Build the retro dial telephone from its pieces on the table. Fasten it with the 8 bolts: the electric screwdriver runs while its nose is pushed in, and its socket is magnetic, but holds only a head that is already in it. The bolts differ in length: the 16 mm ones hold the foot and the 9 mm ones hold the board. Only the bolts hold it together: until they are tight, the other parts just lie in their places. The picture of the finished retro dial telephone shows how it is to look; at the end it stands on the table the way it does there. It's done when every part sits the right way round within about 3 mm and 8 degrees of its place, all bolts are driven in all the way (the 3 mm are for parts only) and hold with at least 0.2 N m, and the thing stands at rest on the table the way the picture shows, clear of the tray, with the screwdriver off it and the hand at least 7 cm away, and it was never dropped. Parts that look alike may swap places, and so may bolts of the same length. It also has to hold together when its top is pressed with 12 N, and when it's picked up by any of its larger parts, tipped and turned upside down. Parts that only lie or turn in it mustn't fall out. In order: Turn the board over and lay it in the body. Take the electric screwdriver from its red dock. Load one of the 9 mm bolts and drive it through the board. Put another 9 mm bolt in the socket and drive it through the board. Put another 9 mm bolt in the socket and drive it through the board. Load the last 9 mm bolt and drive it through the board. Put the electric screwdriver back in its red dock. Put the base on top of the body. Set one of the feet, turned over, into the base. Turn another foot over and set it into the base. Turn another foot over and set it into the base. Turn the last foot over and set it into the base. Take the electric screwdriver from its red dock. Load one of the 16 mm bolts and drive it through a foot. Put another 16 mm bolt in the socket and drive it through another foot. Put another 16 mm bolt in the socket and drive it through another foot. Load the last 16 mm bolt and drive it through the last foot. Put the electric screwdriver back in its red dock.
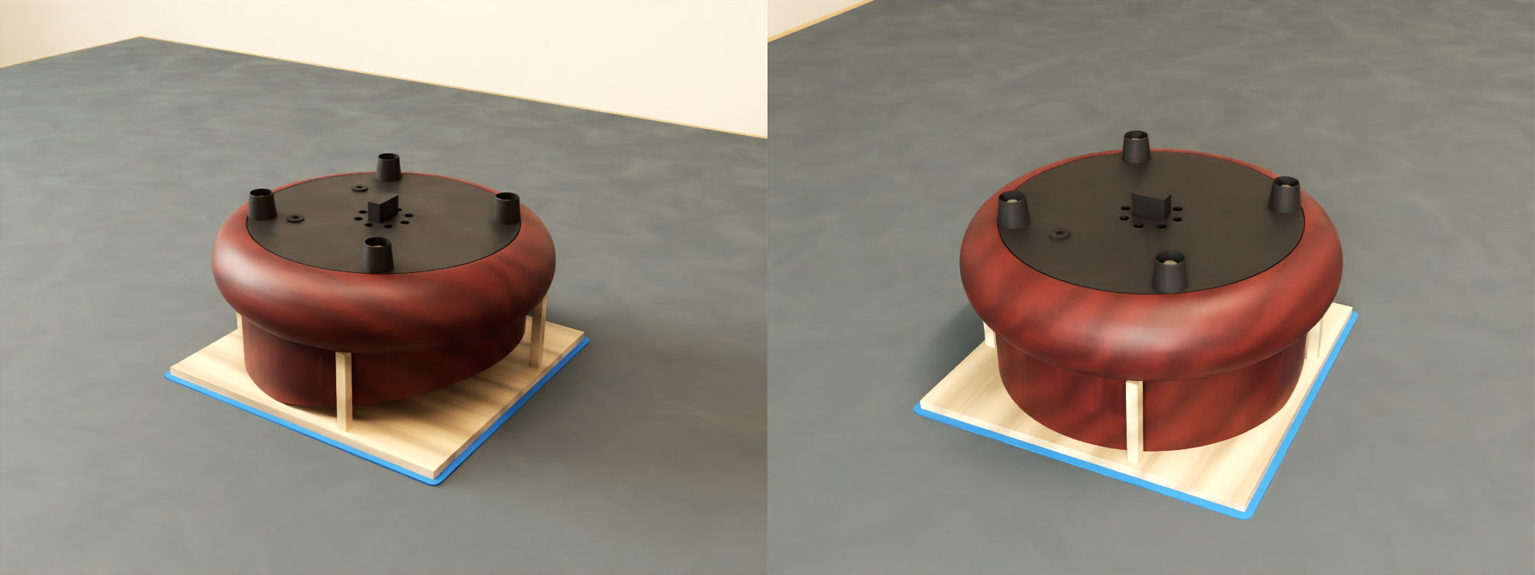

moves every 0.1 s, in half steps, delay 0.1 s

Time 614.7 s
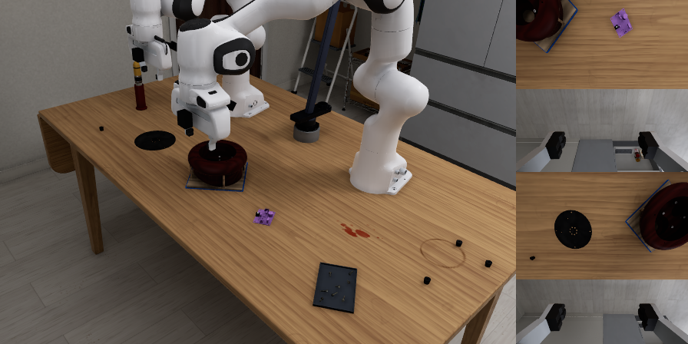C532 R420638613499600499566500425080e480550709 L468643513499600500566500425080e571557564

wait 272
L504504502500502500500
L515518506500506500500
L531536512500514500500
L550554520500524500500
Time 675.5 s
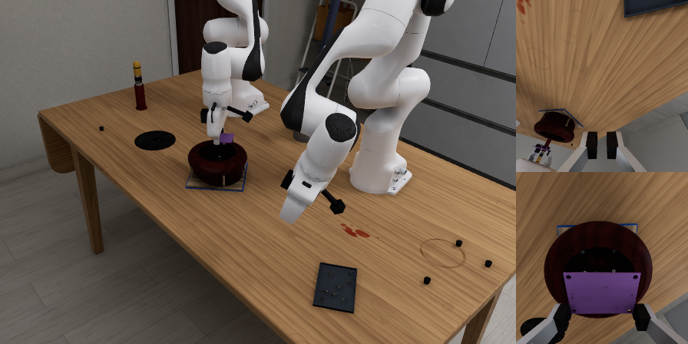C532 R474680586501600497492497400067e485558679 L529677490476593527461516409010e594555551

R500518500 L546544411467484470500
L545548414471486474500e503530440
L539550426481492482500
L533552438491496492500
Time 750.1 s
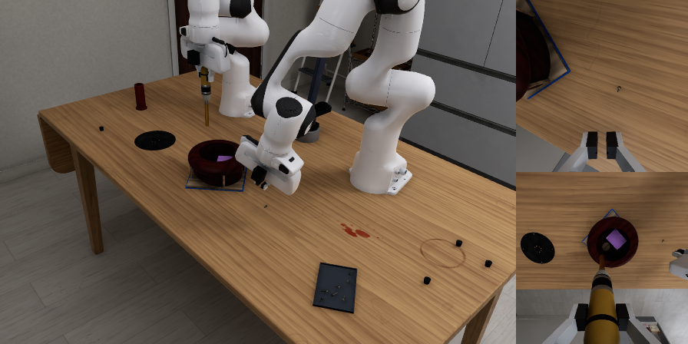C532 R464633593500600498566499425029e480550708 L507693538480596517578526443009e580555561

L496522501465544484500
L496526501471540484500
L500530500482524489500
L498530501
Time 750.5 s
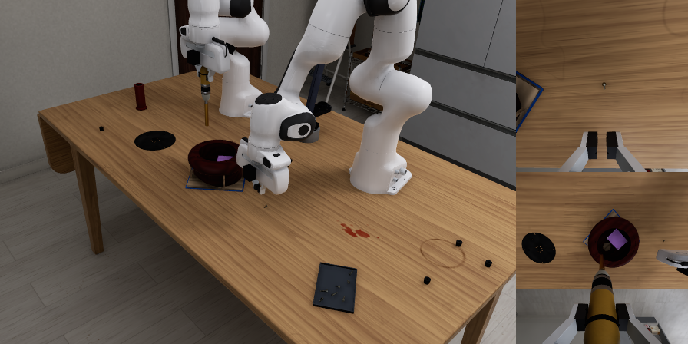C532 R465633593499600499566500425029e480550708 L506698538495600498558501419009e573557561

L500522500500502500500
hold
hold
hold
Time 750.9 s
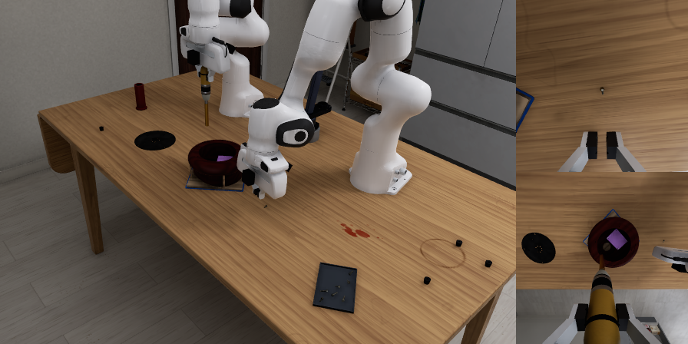C532 R465633593499600499566500425029e480550708 L506701538495600497556500417009e570559559

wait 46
L501506502500498500500
L508522504500494500500
L516538508500492500500
L517544510500492500500
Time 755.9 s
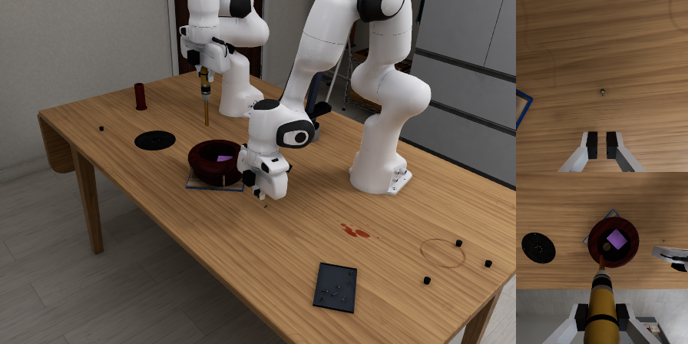C532 R465633593499600499566500425029e480550708 L507703538495600497558500419009e568560559

L513540508500492500500
L508530504
L503520500
L500514500
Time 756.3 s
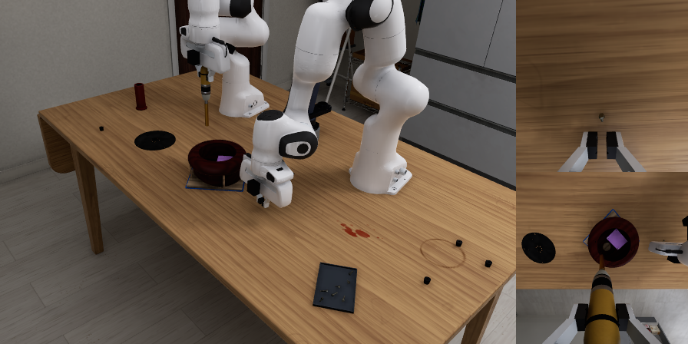C532 R465633593499600499566500425029e480550708 L510711540496600497562500422009e561564557

L498510501
L500506500
hold
hold
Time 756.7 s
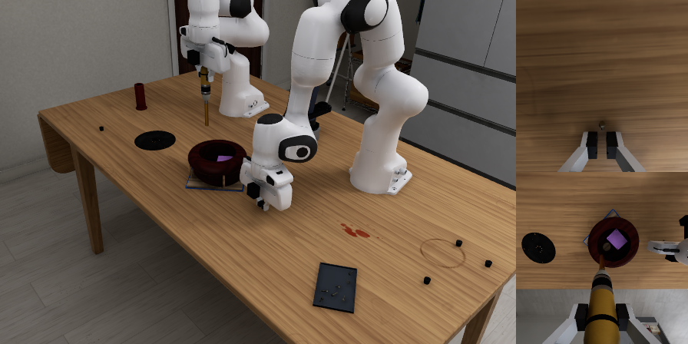C532 R465633593499600499566500425029e480550708 L510713540496600497562500422009e559565556

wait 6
L501502502
hold
hold
hold
hold
L500502500
hold
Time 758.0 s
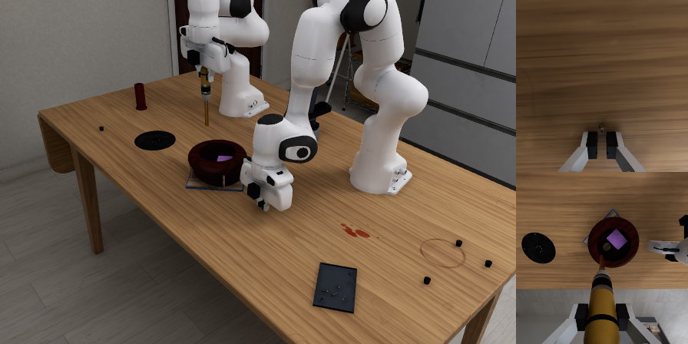C532 R465633593499600499566500425029e480550708 L510714540496600497562500422009e559566556

hold
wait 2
L500502500
hold
hold
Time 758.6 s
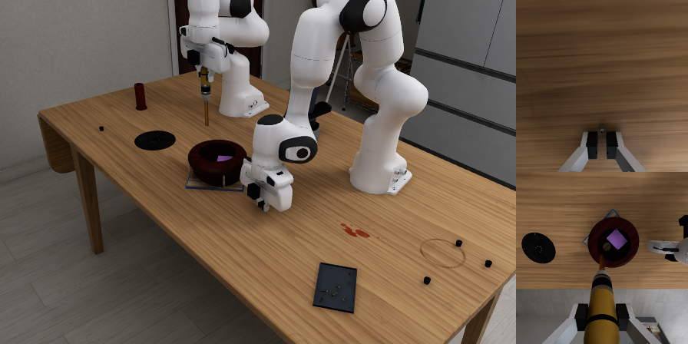C532 R465633593499600499566500425029e480550708 L510714540496600497562500422009e558566556

hold
hold
hold
L500502500
hold
hold
hold
hold
L500502500
hold
hold
hold
hold
L500504500
hold
L500500500
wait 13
L500500500500500500491
hold
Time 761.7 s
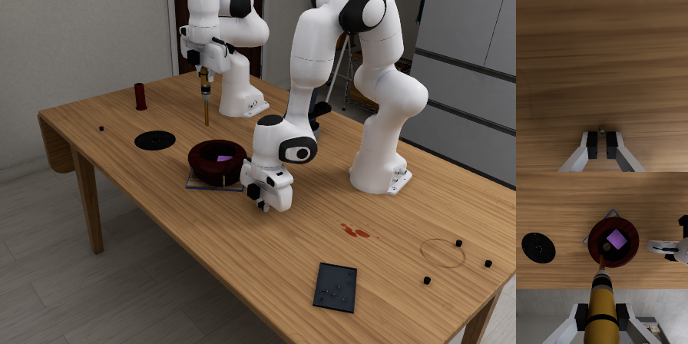C532 R465633593499600499566500425029e480550708 L510714540496600497562500422009e558566556

hold
hold
hold
hold
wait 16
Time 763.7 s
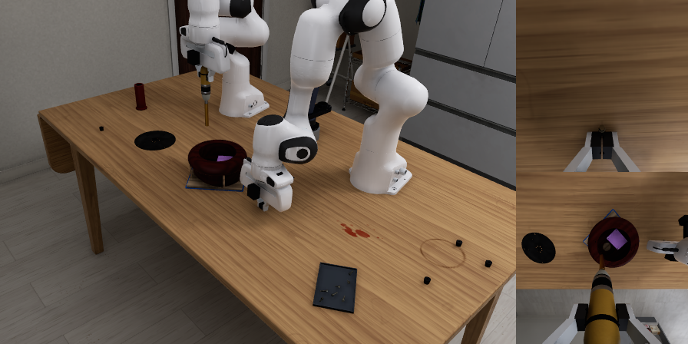C532 R465633593499600499566500425029e480550708 L510714540496600497562500422002e558566556

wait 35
L500492500
L500476500501498502500
L498466501508490507500
L498464501517476512500
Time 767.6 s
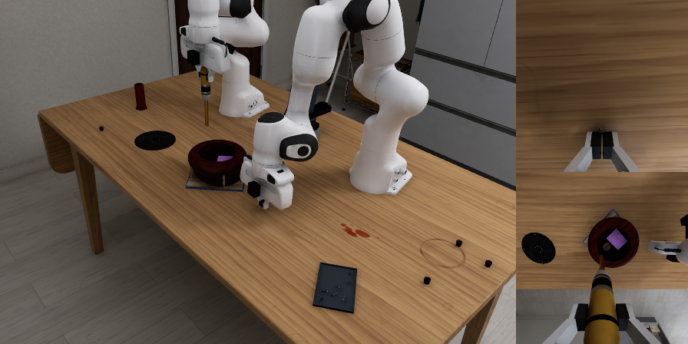C532 R465633593499600499566500425029e480550708 L510711540495600497563501423002e560565557

L500468500524468515500e562486459
L500472500529464516500e562492453
L500474500531464514500
R502498499 L500476497532464513500e563502448
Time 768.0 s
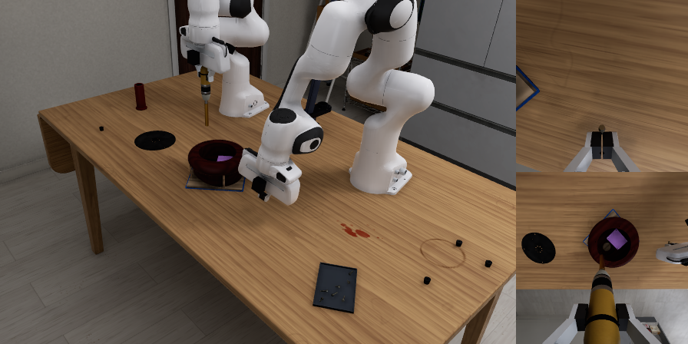C532 R465633593499600499566500425029e480550708 L510705540483598512578520441002e572561549

R512494486 L500472497540458513500e572506446
R526490468 L500468500550450513500
R544484449 L500460500557448512500
R557478432 L500458497563448510500
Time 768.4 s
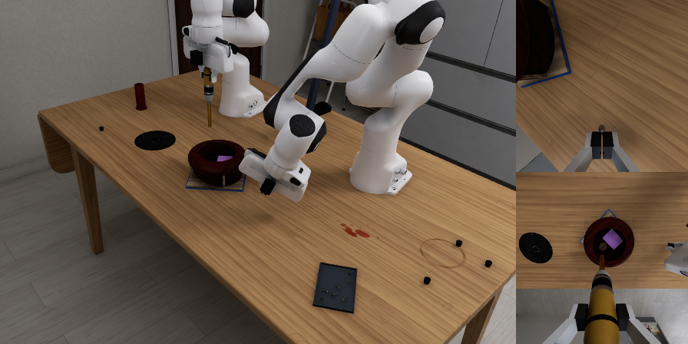C532 R468632589499600499566500425029e480550706 L511699540468589532589540478002e587562538

R564474425 L502456496568450507500e593526461
R564474425 L500458497570454503500
R564476425 L500456500572460499500
R567478422 L498456501575464497500
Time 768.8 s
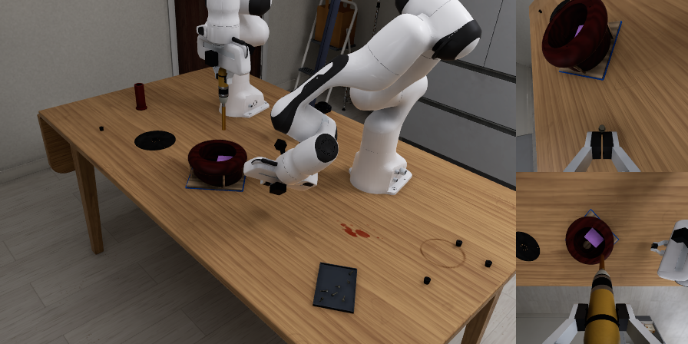C532 R481626573499600499566500425029e482552693 L511690540450567554586540530002e606567530

R567486422 L495458504575468494500
R566492421 L492462509574474492500e538538467
R564504425 L488470514561482494500
R559516428 L483480518542490496500
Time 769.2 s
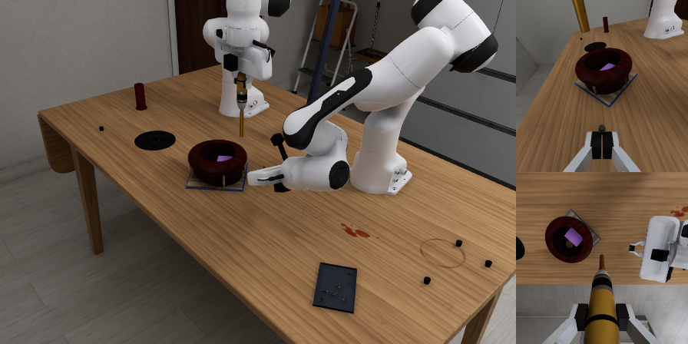C532 R495624557499600499566500425029e486559678 L510681541439538569577511563002e615572525

R545526446 L483492520523496498500
R529530468 L483502520
R511524484 L486506518
R504522495 L484506519
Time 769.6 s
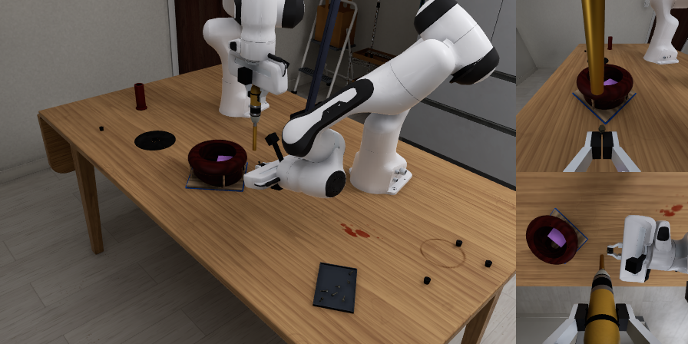C532 R503629547499600499566500425029e489566666 L506680545437529572575500566002e616577520

R500520500 L490506513
R498520501
R498514501
R500506500
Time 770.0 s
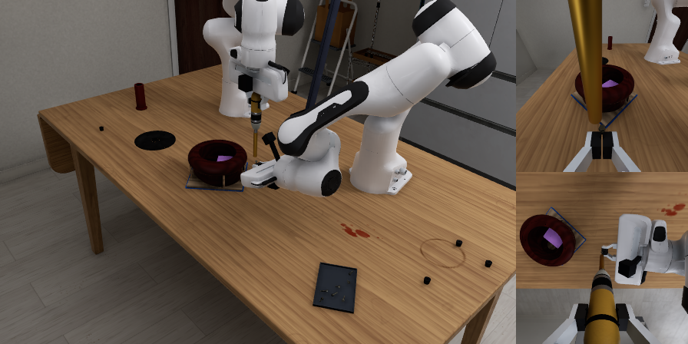C532 R503634547499600499566500425029e489567665 L504681547437529572575500566002e615579519

hold
R500498500
hold
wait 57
R501502502
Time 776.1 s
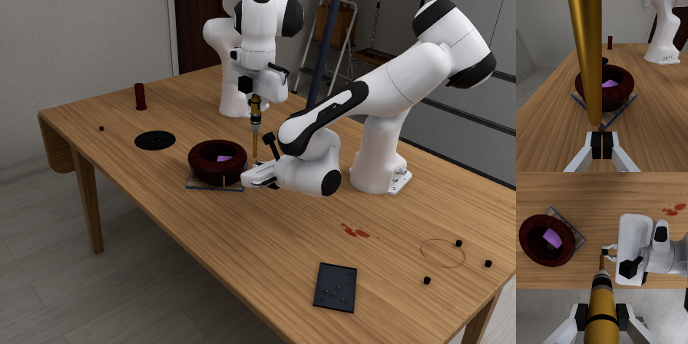C532 R503634547499600499566500425029e489567665 L504681547437529572575500566002e615579519

R503506500
R504508502
R504508505
R504506505 L500498500
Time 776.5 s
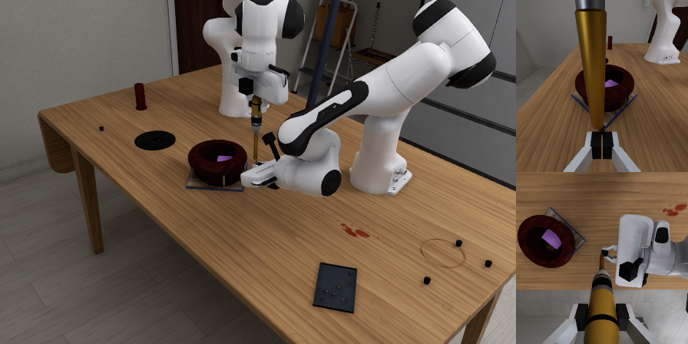C532 R504636547499600499566500425029e489567665 L504681547437529572575500566002e615579519

R504506502
R503504500
hold
hold
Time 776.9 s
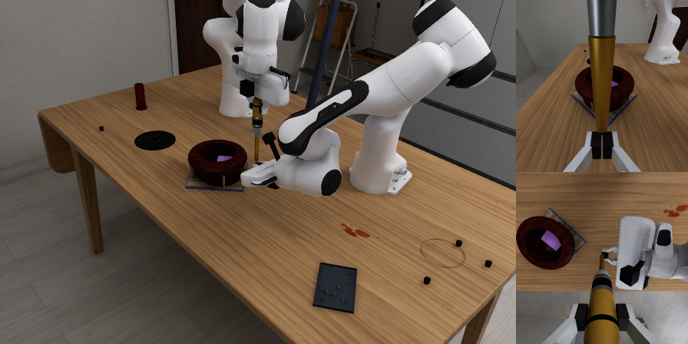C532 R504637547499600499566500425029e489567665 L504681547437529572575500566002e615579519

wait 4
R500502500
R500506500
R500508500
R500508500
R500508500
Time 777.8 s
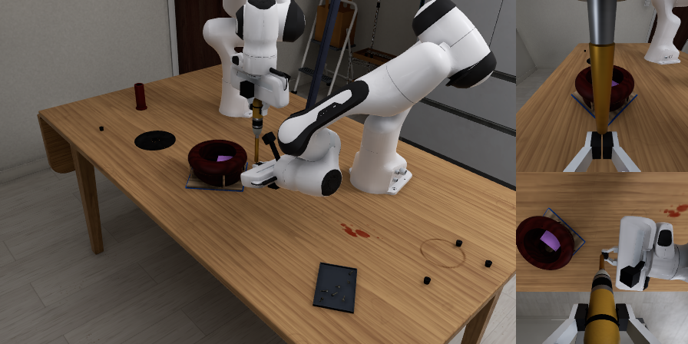C532 R504638547499600499566499425029e489567665 L504681547437529572575500566002e615579519

R500508500
R500508500
R500510500
hold
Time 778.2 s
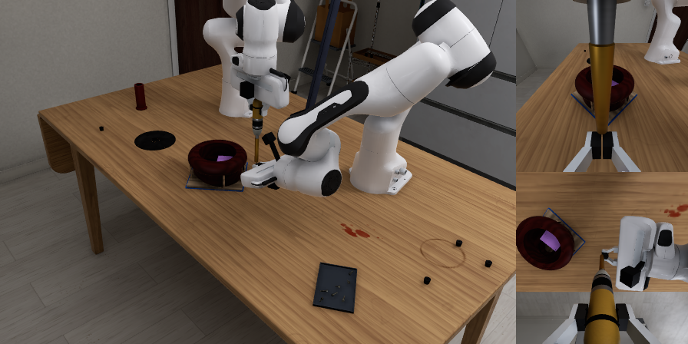C532 R504638547499600499566500425029e489567665 L504681547437529572575500566002e615579519

hold
hold
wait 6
R500510500
hold
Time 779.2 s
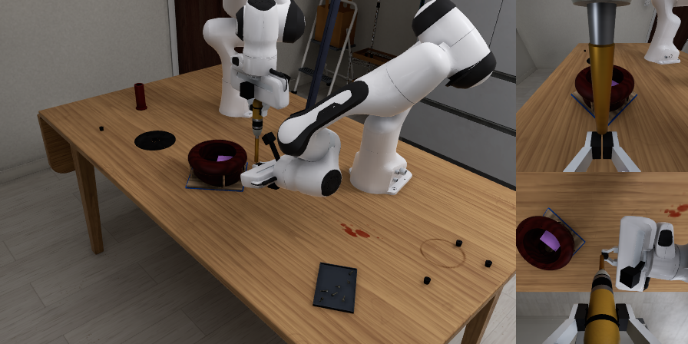C532 R504638547499600499566500425029e489567665 L504681547437529572575500566002e615579519

hold
hold
R500510503 L500498500
hold
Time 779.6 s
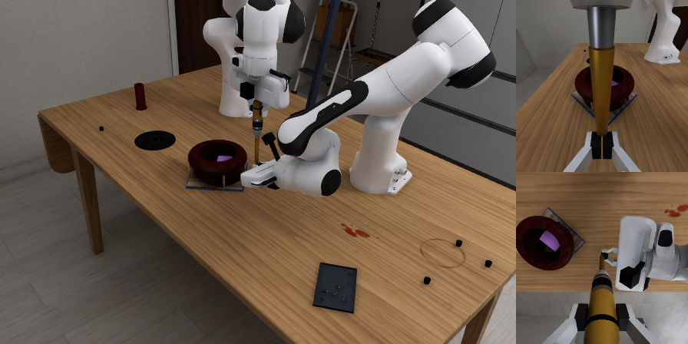C532 R505639547499600499566499425029e489567665 L504681547437529572575500566002e615579519

hold
R500508500
hold
hold
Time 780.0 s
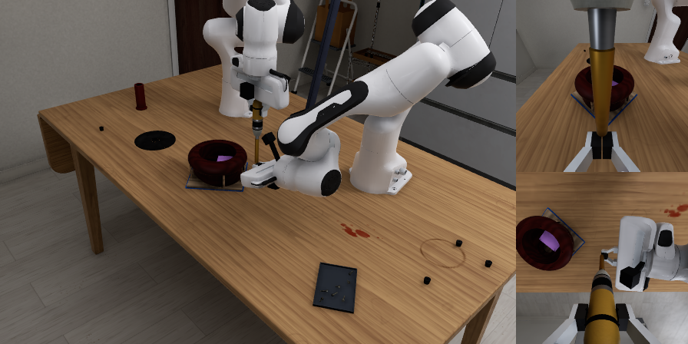C532 R505639547499600498566499425029e489567665 L504681547437529572575500566001e615579519

Re490502497
hold
R498510501
hold
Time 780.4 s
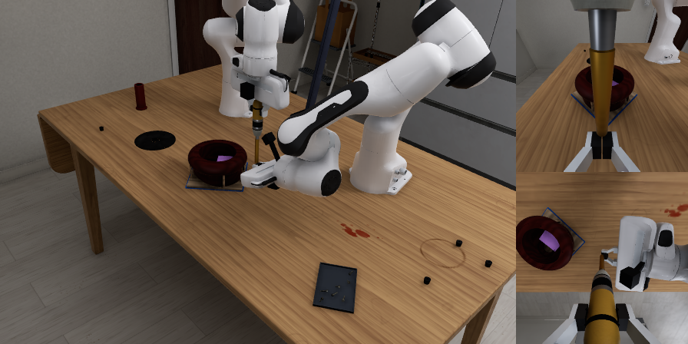C532 R505639547499600499566499425029e488567665 L504681547437529572575500566001e615579519

R500510500
R500510500
R500512500
hold
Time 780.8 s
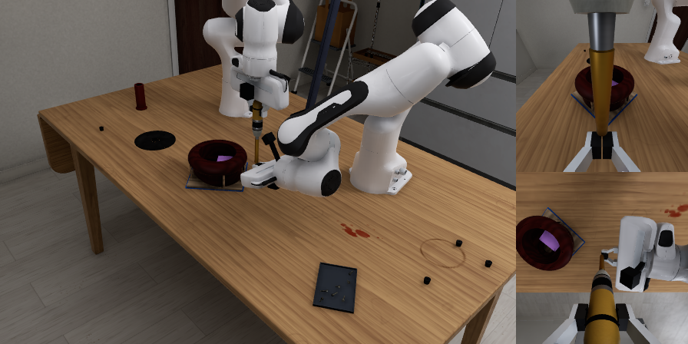C532 R504639547499600499566500425029e488567665 L504681547437529572575500566002e615579519

hold
R501510502
hold
hold
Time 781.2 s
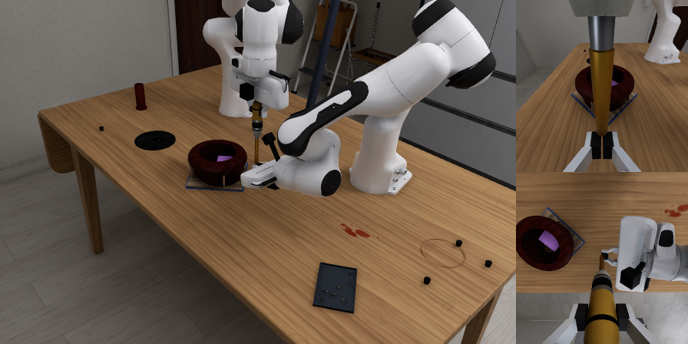C532 R504639547500600499566499425029e488567665 L504681547437529572575500566002e615579519

hold
hold
hold
R500506500
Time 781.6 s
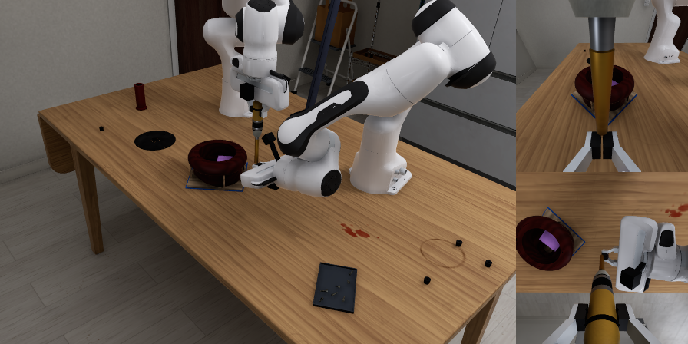C532 R504640547499600499566500425029e488567665 L504681547437529572575500566002e615579519

R500504500
hold
R501506502
hold
